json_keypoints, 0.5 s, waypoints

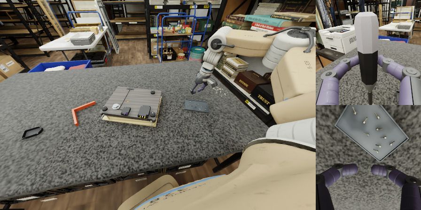R 437 -500 839, 13 -1 -99, 1 100 -1, 21, tips 0 -25 130, 0 12 131. L 550 522 1047, 97 20 -11, 21 -98 0, 25, tips 0 21 145, 0 -21 146. Base. Head -29 46. Camera 104 -39 1257, 61 -34 -72, -49 -87 0
{"right": {"points": [421.7, -498.3, 957.9, 436.5, -520.3, 839.1, 437.0, -479.5, 838.7], "thumb": [0.0, -25.2, 129.9], "index": [0.0, 12.2, 130.7]}, "left": {"points": [433.7, 497.9, 1059.9, 555.1, 500.4, 1047.1, 545.8, 544.6, 1047.2], "thumb": [0.0, 21.2, 144.9], "index": [0.0, -20.6, 146.1]}, "base": [0.0, 0.0, 0.000], "head": [-0.513, 0.796]}

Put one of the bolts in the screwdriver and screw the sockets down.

{"right": {"points": [407.0, -509.4, 944.7, 408.4, -512.0, 824.3, 424.9, -500.9, 825.9], "thumb": [0.0, -2.7, 119.9], "index": [0.0, -14.1, 112.9]}, "left": {"points": [433.4, 497.3, 1060.8, 553.3, 507.0, 1048.2, 547.0, 536.9, 1048.3], "thumb": [0.0, -7.9, 130.8], "index": [0.0, 23.4, 119.1]}}
